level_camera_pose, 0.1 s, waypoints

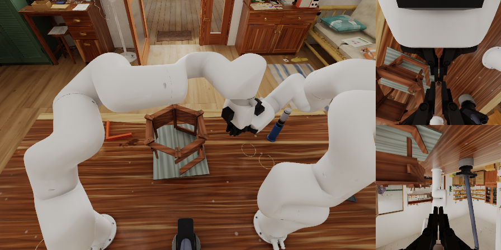R 196 566 444, -80 31 -51, 53 0 -85, 2. L 165 530 425, 0 100 0, 53 0 -85, 10. Camera 804, 0 77 64, 100 0 0
R549642361420531449553500415002 L541632356500600500553500415010

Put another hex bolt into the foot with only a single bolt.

R549642361420531449553499415001 L541632356500600500553500415000
